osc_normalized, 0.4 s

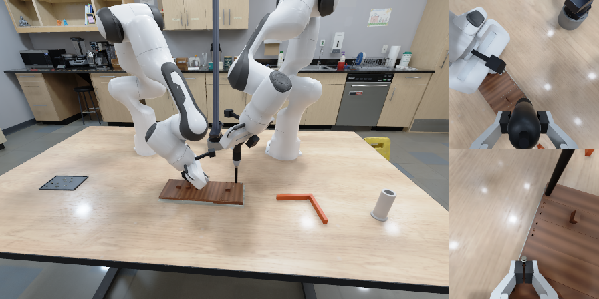R 360 -1 41, -21 58 -79, 94 34 0, 2. L 362 126 197, -34 -41 -84, -77 64 0, 33. Camera 1050 144 532, -88 -8 -46, -9 100 -1

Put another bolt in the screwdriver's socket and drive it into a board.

[-0.003, 0.002, -0.029, 0.000, 0.000, 0.000, 0.99, 0.000, 0.000, 0.000, 0.000, 0.000, 0.000, 0.96]
